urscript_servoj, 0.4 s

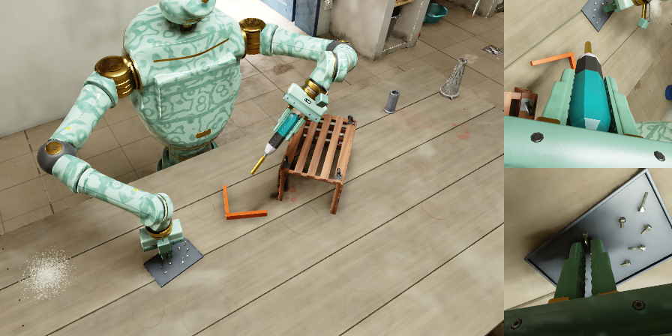R joints 90 53 -94 93 -125 91 -153, 532 -315 23, 0 0 -100, 23 97 0, 8. L joints 103 36 -66 91 -94 93 -15, 542 65 323, -1 -67 -74, -71 -52 48, 29. Torso joints 233. Base. Camera 1195 -448 1038, -59 37 -72, 53 85 1
servoj([1.5766, 0.9330, -1.6457, 1.6230, -2.1850, 1.5877, -2.6686]) # right
rq_move(236) # right
servoj([1.7906, 0.6334, -1.1566, 1.5916, -1.6458, 1.6306, -0.2705]) # left
rq_move(187) # left
set_torso([0.233])
set_base([0.000, 0.000, 0.0000])

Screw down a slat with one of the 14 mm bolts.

servoj([1.5537, 0.9279, -1.6437, 1.6131, -2.1899, 1.5677, -2.6359]) # right
rq_move(234) # right
servoj([1.7904, 0.6336, -1.1551, 1.5912, -1.6443, 1.6301, -0.2707]) # left
rq_move(255) # left
